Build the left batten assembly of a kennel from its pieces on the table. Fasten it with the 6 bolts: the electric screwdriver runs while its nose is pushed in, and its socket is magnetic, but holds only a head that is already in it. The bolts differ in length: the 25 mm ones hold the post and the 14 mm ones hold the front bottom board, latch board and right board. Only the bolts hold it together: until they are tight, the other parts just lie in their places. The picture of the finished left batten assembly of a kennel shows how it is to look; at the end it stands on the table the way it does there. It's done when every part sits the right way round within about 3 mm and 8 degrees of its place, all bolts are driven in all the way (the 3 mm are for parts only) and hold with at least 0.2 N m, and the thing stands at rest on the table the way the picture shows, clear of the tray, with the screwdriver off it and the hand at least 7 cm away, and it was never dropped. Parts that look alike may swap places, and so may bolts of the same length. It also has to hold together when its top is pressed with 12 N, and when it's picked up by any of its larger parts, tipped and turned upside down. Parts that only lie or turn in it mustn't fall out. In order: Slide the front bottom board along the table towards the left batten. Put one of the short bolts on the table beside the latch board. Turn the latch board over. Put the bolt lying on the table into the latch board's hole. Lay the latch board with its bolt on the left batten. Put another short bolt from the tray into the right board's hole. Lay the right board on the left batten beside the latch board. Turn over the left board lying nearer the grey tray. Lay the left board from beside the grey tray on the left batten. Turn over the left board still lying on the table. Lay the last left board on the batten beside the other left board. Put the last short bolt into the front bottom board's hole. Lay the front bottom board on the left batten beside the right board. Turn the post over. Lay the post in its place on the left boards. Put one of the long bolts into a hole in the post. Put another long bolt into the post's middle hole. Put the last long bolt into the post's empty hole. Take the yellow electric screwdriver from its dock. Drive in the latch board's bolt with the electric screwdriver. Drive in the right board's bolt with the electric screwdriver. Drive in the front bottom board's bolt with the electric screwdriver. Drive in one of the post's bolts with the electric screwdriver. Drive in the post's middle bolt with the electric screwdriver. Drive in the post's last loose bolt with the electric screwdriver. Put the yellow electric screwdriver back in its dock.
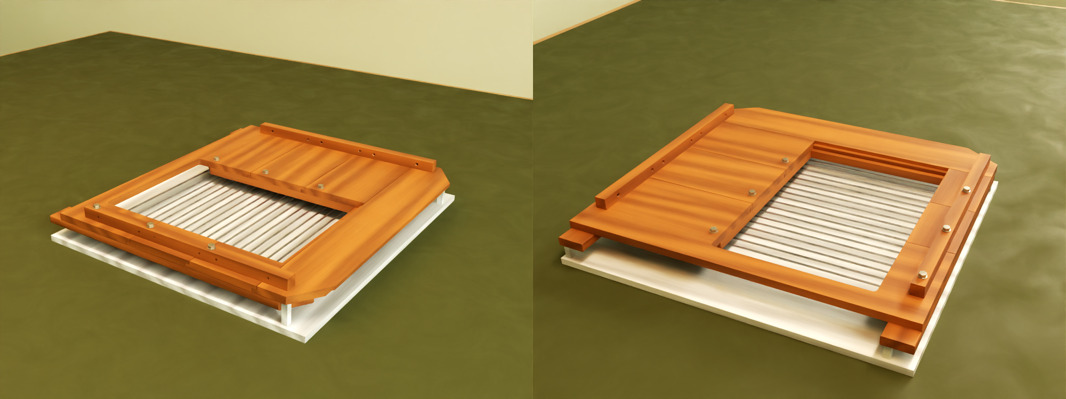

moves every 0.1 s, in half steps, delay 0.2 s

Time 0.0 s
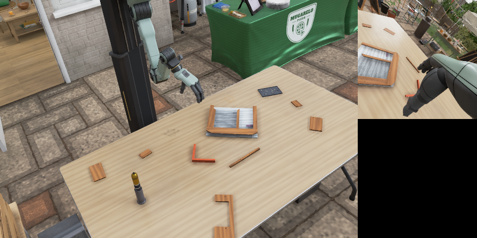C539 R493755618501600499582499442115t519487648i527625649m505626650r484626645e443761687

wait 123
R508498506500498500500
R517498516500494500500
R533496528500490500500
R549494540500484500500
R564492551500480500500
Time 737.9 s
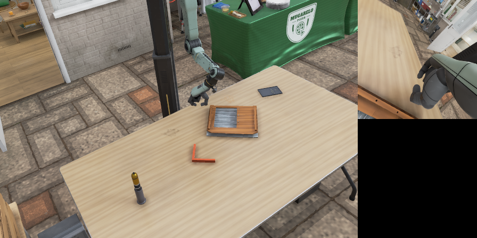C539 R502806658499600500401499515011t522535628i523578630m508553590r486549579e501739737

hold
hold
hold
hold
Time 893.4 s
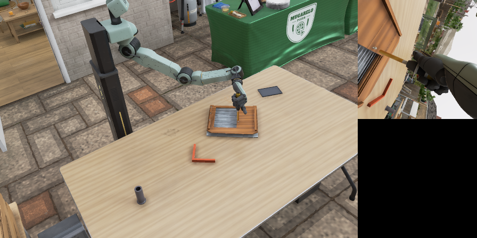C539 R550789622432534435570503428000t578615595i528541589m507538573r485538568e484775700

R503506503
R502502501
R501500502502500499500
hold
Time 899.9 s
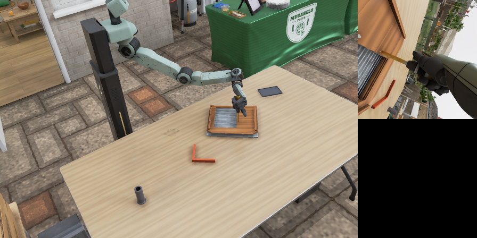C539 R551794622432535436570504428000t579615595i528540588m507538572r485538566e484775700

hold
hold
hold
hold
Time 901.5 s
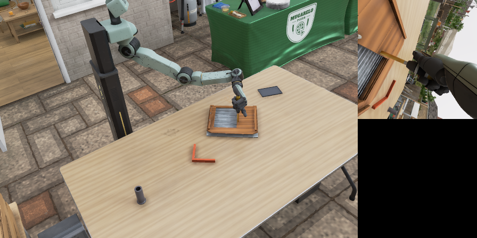C539 R551794622432535436570504428000t579615595i528540588m507538572r485538566e484775700

hold
hold
hold
hold
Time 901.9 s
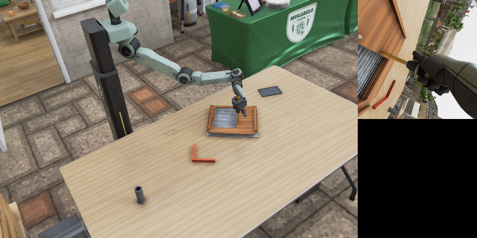C539 R551795622432535436570504428000t579615595i528540588m507538572r485538566e484775700

hold
R500516500
hold
hold
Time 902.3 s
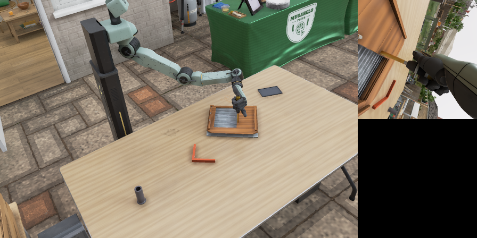C539 R551795622432535436570504428000t579615595i528540588m507538572r485538566e484775700

hold
hold
hold
hold
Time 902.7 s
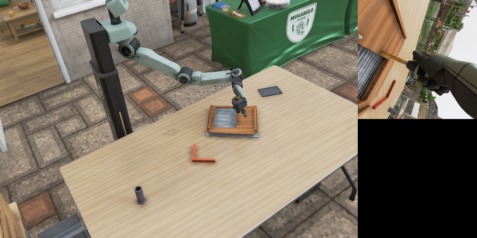C539 R551795622432535436570504428000t579615595i528540588m507538572r485538566e484775700

R498516501
hold
hold
hold
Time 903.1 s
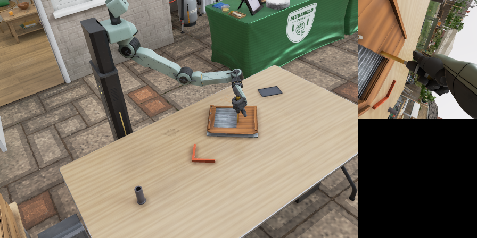C539 R551795622432535436570504428000t579615595i528540588m507538572r485538566e484775700

R500516500
Rr500502496
hold
R498518501i500500496
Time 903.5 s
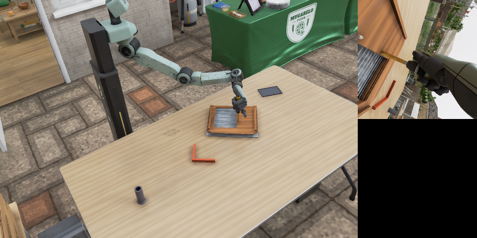C539 R551795622432535435570504429000t579615595i528540588m507538572r485538566e484775700

hold
hold
hold
hold
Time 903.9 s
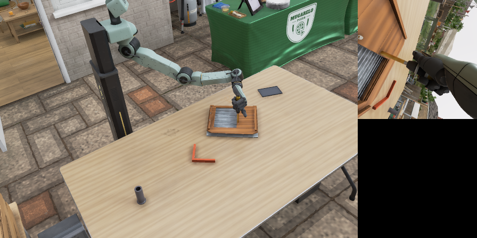C539 R551795622432536436570503428000t579615595i528539587m507538571r485538565e484775700

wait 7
R501514502
R501508502
R503502503
R503494503
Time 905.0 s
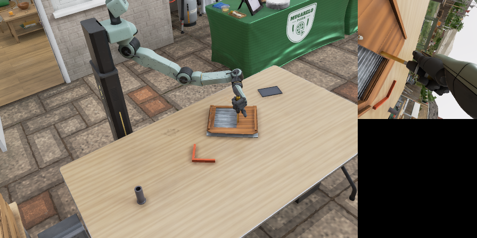C539 R551795622432535436570504428000t579615595i528539587m507538571r485538565e484775700

R501484504
R501478502
R501478502
hold
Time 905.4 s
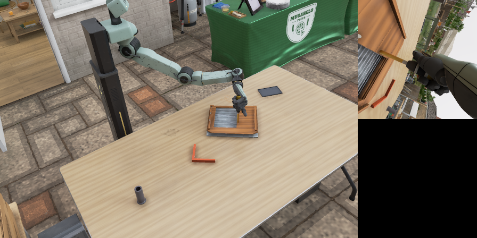C539 R551793622431533435570505428000t579615595i528539587m507538571r485538565e485774700

hold
hold
hold
hold
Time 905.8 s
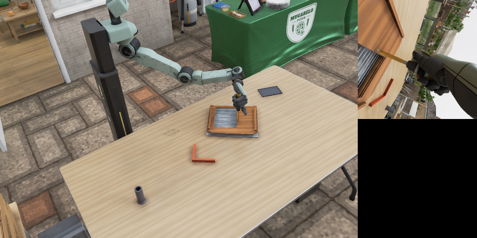C539 R551791623431533435570505428000t579615595i528539587m507538571r485538565e485774700

hold
R500498500
hold
hold
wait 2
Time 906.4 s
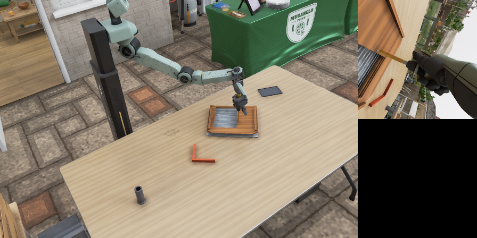C539 R551791622431533435569505428000t579615595i528539587m507538571r485538565e485774700

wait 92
R500494500
R501486502
R501478512
R504474530
R510480549
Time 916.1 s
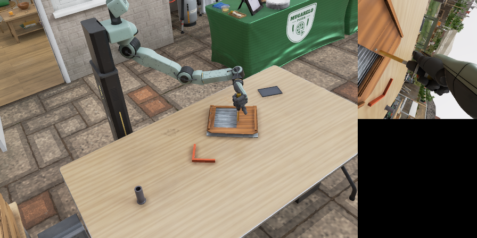C539 R551789623431533435569504428000t579615595i528539587m507538571r485538565e485773700

R514492567499500498500
R514506565
R508518545
R505520524
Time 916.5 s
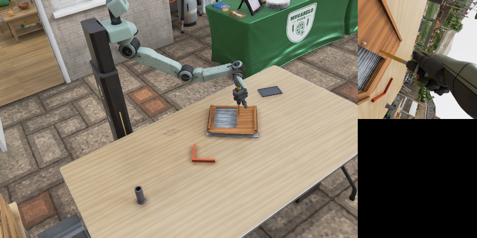C539 R554786635432533435570504429000t579615595i528539587m507538571r485538565e486774705

R500516508
R501508502
hold
hold
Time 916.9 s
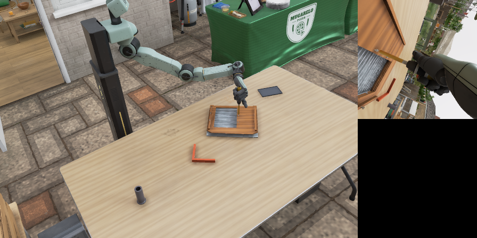C539 R555790639431533435570504428000t579615595i528539587m507538571r485538565e486774709

hold
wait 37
R498504501
R498506501
R500506500
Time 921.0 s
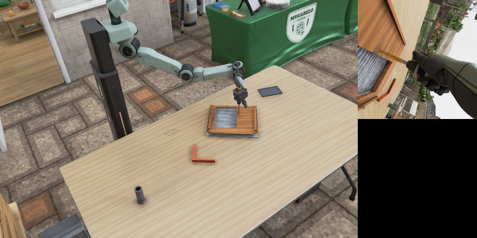C539 R555791639431533435570504428000t579615595i528539587m507538571r485538565e487774709

R500504500
R498506501
R498510501
R499510498
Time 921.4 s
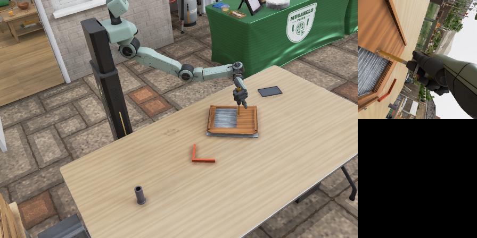C539 R555792639432533435570504428000t579615595i528539587m507538571r485538565e486774709

R499510498
R498510499
R498510499i501500496
R499510498
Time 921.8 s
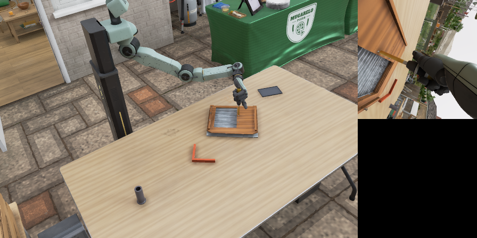C539 R554793639432534435570504428000t579615595i528539587m507538571r485538565e486775708

R499510498
R498512501
hold
hold
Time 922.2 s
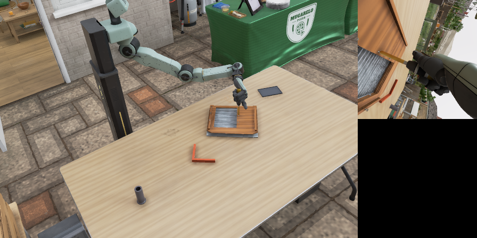C539 R554793639432535435570504429000t579615595i528539587m507538571r485538565e486775708

R499512498
hold
hold
Ri500500496
R500514500
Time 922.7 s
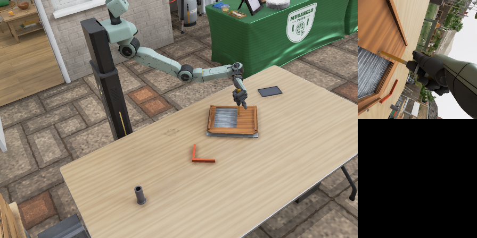C539 R554793639432536435570503429000t579615595i528539587m507538571r485538565e486775708

hold
R500512500
hold
R498512501
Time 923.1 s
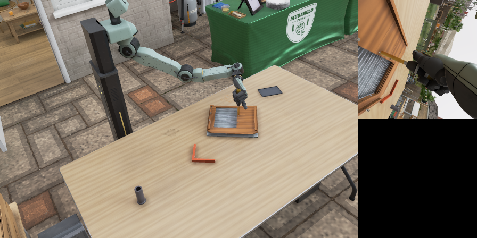C539 R554794639432535435570503429000t579614595i528539587m507538571r485538565e486775708

hold
hold
R499512498
hold
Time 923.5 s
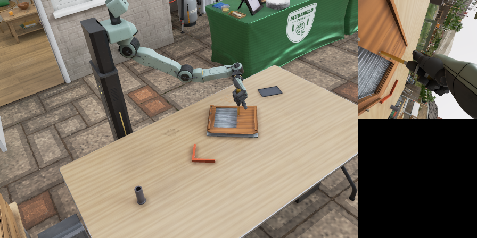C539 R554794639432535435570503429000t579614595i528539587m507537571r485538565e486776708

hold
hold
hold
hold
R498514501
hold
hold
R499512498
hold
R499514498
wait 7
R498512501
hold
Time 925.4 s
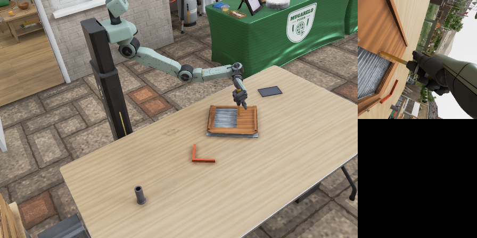C539 R554794639433536435570503429000t579614595i528539587m507537571r485538565e486775708

hold
R499514498
hold
hold
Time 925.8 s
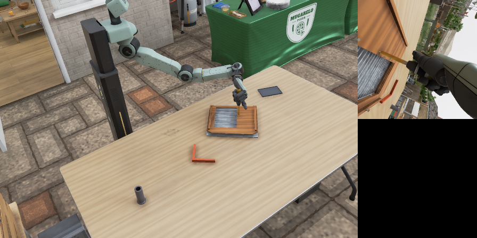C539 R554794639432536435570503429000t579614595i528539587m507537571r485538565e486776708

R500512500
hold
R498514501
hold
hold
R499514498
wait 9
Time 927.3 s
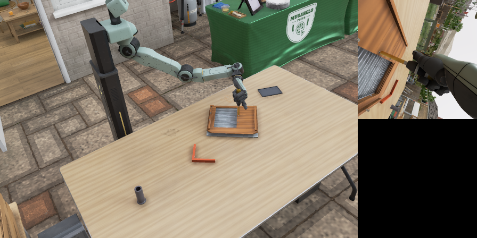C539 R554794639432536435570503429000t579614595i528539587m507537571r485538565e486775708

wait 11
R500512500
hold
hold
R498514499
hold
hold
hold
hold
hold
hold
hold
hold
hold
R500512500
R500508500
R500504500
R502498501
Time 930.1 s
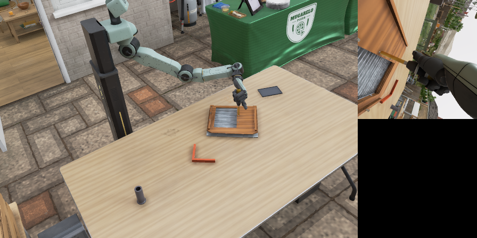C539 R554794639432536436570503429000t579614595i528539587m507537571r485538565e486775708

R503490503
R501482502
R501474502
R501474502
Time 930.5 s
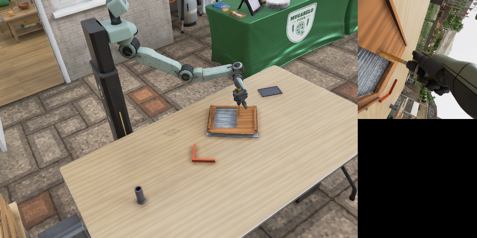C539 R555792639432534435570504429000t579614595i528539587m507537571r485538565e486775709

hold
hold
hold
hold
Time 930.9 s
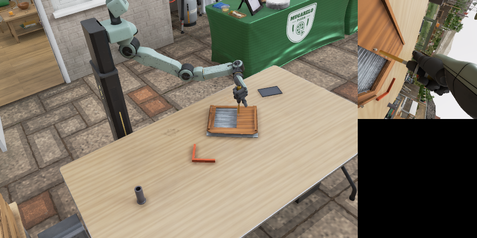C539 R555789639431533435570504428000t580614595i528539587m507537571r485538565e487774709

hold
hold
hold
hold
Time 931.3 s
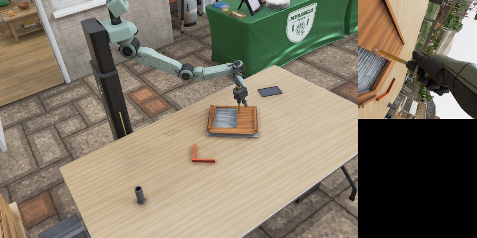C539 R555789639431533435570504428000t580614595i528539587m507537571r485538565e487774709

hold
hold
hold
hold
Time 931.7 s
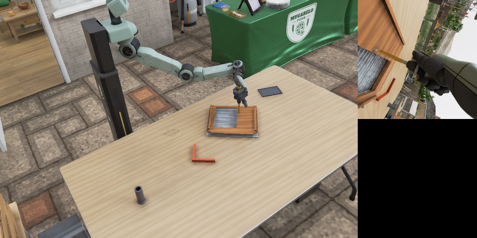C539 R555789639431533435570504428000t580614595i528539587m507537571r485538565e487774709

hold
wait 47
R500500500
R498504499
R498508499502500499500
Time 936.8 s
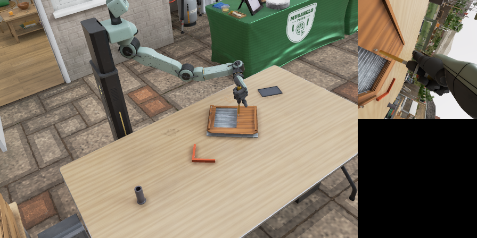C539 R555789639431533435570504428000t580614595i528539587m507537571r485538565e487774709

R498510499
R498506499
R498504499
hold
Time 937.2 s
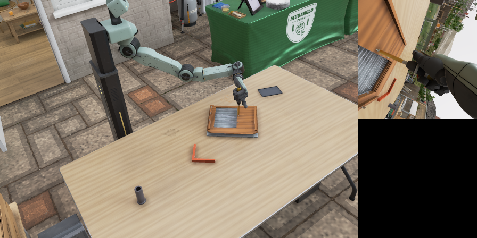C539 R554791639431533435570504428000t580614595i528539587m507537571r485538565e486774709

hold
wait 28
R500502500
R501506502
R501508502
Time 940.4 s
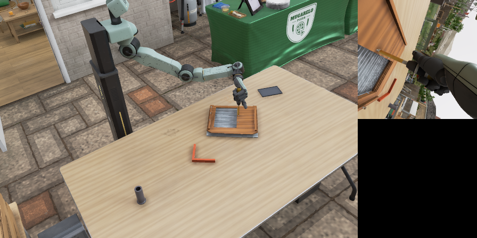C539 R554792639431533435570504428000t580614595i528539587m507537571r485538565e486775708

R498508501
R498508499
R497508497i500500496
R497508497
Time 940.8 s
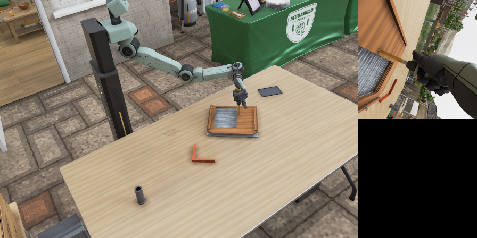C539 R554793639432534435570504428000t580614595i528539587m507537571r485538565e486775708

R498508499
R498510499
R495510497
hold
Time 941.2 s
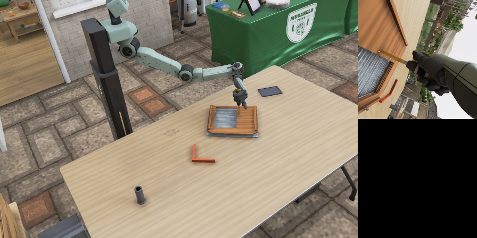C539 R554793639432535436570504429000t580614595i528539587m507537571r485538565e486775708

R497510497
hold
R498510499
hold
R498510499
hold
R497512497
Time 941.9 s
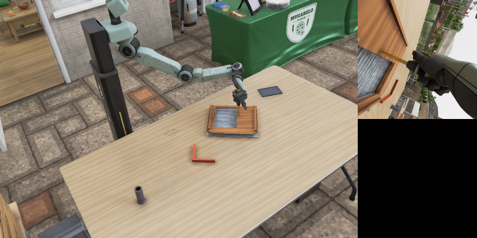C539 R554794639432536436570504429000t579614595i528539586m507537571r485538565e486776708

hold
hold
R498510499
R498512499i500500496
hold
hold
hold
hold
hold
hold
hold
R498514499
hold
R498512499
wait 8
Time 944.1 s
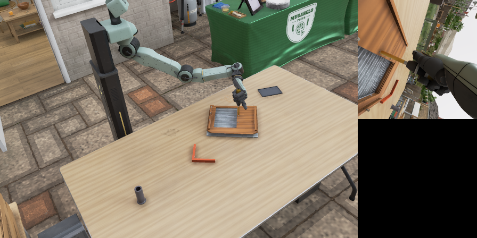C539 R554794639432536436570504429000t579614595i528539586m507537571r485538565e485776708

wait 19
R498510499
R500506500
R500500500
R501494502
R501486502
R500476500
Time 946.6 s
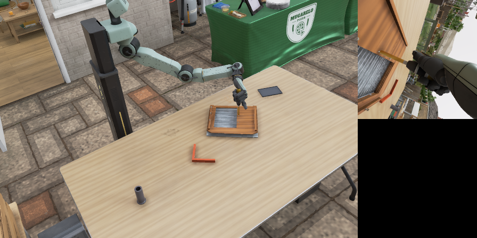C539 R554793639432535436570504429000t579614595i528539586m507537571r485538565e486775708

R500472500
hold
hold
hold
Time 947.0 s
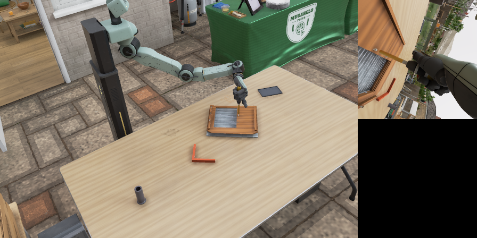C539 R554789639431533435570504428000t580614595i528539586m507537571r485538565e486774708

hold
hold
hold
hold
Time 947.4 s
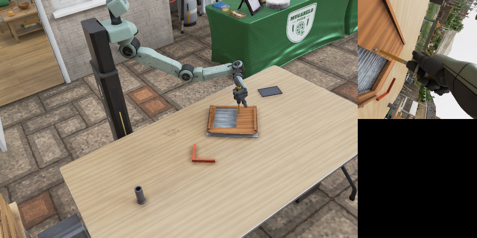C539 R554789639431533435570504428000t580614595i528539586m507537571r485538565e486774708

R500498500
hold
hold
hold
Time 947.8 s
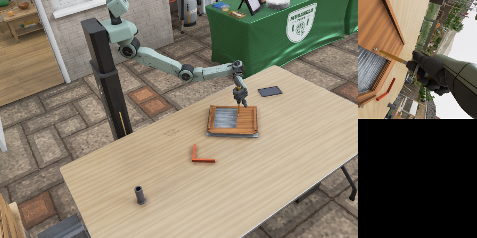C539 R554789639431533435570504428000t580614595i528539586m507537571r485538565e486774708

hold
hold
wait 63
R500502500
R500506500
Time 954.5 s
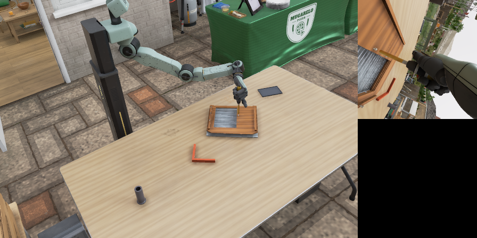C539 R554789639431533435570504428000t580614595i528539586m507537571r485538565e486774708

R499508502
R499510502
hold
R500502500
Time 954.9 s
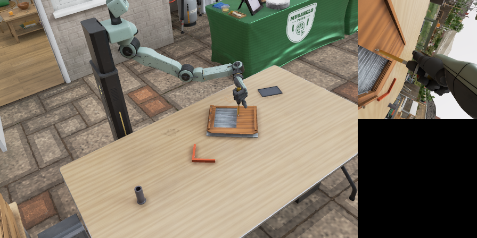C539 R554790639431533435570504428000t580614595i528539586m507537571r485538565e486775708

hold
hold
hold
hold
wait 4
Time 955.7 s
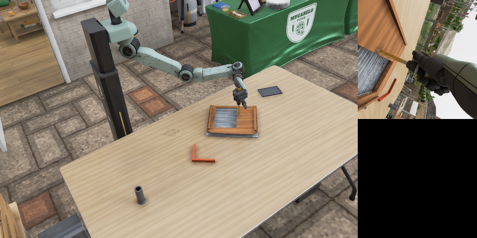C539 R554792639431533435570504428000t580614595i528539586m507537571r485538565e486775708

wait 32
R499502502
R499506502
R500508500
R500510500
R499506498
R498508499
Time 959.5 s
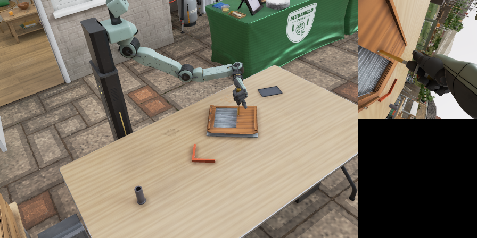C539 R554792639432534435570504428000t580614595i528539586m507537571r485538565e486775709

R498508499
R498510499
hold
R498508499
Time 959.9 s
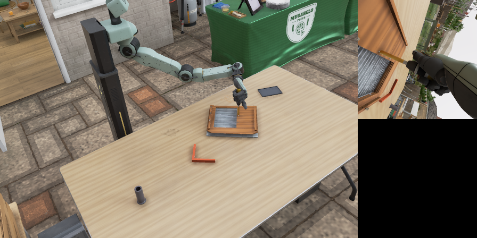C539 R554793639432535435570504428000t580614595i528539586m507537571r485538565e486775708

R497508497
hold
R498508499
hold
